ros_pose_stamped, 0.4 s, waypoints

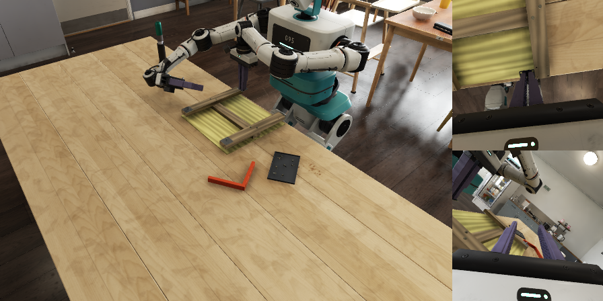R 513 -147 147, -30 94 15, 82 18 54, 52. L 278 -128 76, 0 0 -100, 1 -100 0, 6. Base. Camera 1138 889 839, -46 -61 -65, -80 60 -1
right_pose: {position: {x: 0.5125, y: -0.1470, z: 0.1469}, orientation: {x: -0.218, y: -0.614, z: -0.603, w: 0.460}}
right_gripper: {position: 0.0518}
left_pose: {position: {x: 0.2781, y: -0.1281, z: 0.0760}, orientation: {x: 1.000, y: 0.005, z: 0.001, w: 0.002}}
left_gripper: {position: 0.0058}
base: {forward: 0.0000, left: 0.0000, turn_left: 0.000}

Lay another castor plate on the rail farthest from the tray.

right_pose: {position: {x: 0.5125, y: -0.1472, z: 0.1469}, orientation: {x: -0.219, y: -0.614, z: -0.603, w: 0.461}}
left_pose: {position: {x: 0.2787, y: -0.1597, z: 0.0674}, orientation: {x: 1.000, y: 0.009, z: 0.001, w: 0.002}}
left_gripper: {position: 0.0000}
base: {forward: 0.0001, left: 0.0000, turn_left: 0.000}
